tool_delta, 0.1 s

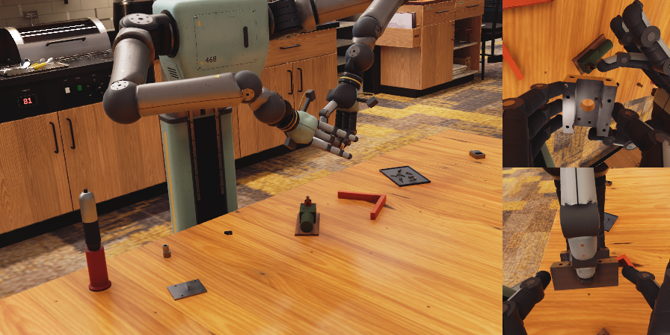R 154 478 1595, 57 57 59, 72 0 -70, 86, tips 0 -53 145, 23 98 133, 0 51 146, -23 98 133. L 177 474 1618, -41 81 -42, -56 -58 -59, 52, tips 0 37 145, 23 -33 146, 0 -33 146, -23 -33 146. Base. Camera 660, -2 32 95, 100 6 0

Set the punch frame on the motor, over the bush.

R501499472500500500501t500500500i500505496m500500500r500502498 L500500500500500500485t500469490i500517496m500517496r500517496 B500500500
